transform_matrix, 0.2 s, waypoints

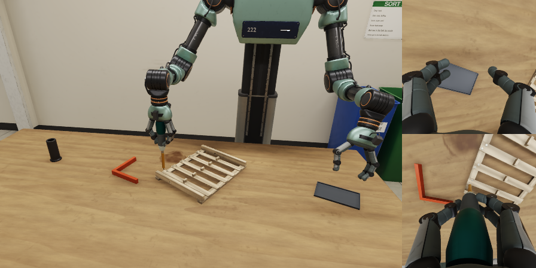R 458 -397 160, 1 -1 -100, 13 99 -1, 21, tips 0 -20 145, 12 20 146, -12 17 146. L 545 259 141, 34 -25 -91, -5 -97 24, 70, tips 0 44 144, 12 -43 145, -12 -43 145. Base. Camera 1306 -138 605, -90 -11 -43, -13 99 1
right matrix: -0.991 0.134 0.010 0.458 0.134 0.991 -0.011 -0.397 -0.012 -0.010 -1.000 0.160; gripper: 0.021; thumb: 0.000 -0.020 0.145; index: 0.012 0.020 0.146; middle: -0.012 0.017 0.146
left matrix: 0.937 -0.053 0.344 0.545 0.036 -0.969 -0.246 0.259 0.346 0.243 -0.906 0.141; gripper: 0.070; thumb: 0.000 0.044 0.144; index: 0.012 -0.043 0.145; middle: -0.012 -0.043 0.145
base: 0.000 0.000 0.000

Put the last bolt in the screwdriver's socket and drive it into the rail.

right matrix: -0.991 0.131 0.008 0.458 0.131 0.991 -0.019 -0.398 -0.011 -0.018 -1.000 0.154; gripper: 0.006; thumb: 0.000 0.003 0.136; index: 0.012 0.001 0.139; middle: -0.012 0.003 0.140
left matrix: 0.937 -0.053 0.344 0.545 0.035 -0.968 -0.247 0.259 0.346 0.243 -0.906 0.141; thumb: 0.000 0.045 0.144
